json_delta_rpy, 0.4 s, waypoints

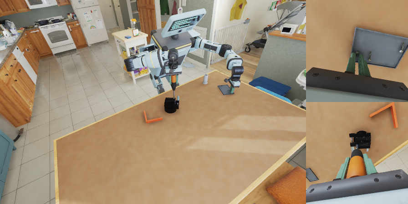R 489 -272 1021, 0 0 -100, -50 -86 0, 36. L 622 257 781, -1 0 -100, -87 49 0, 10. Base. Camera 1274 -815 1617, -71 32 -63, 48 87 -11

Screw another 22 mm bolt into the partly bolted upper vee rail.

{"right": {"position": {"x": -1.3, "y": 0.6, "z": -7.9}, "grip": 0.00}, "left": {"position": {"x": -1.0, "y": 1.2, "z": -4.8}, "rotation": {"roll": 0.1, "pitch": 0.1, "yaw": 0.8}}, "base": {"forward": 0.1, "left": -0.1, "turn_left": 0.0}}
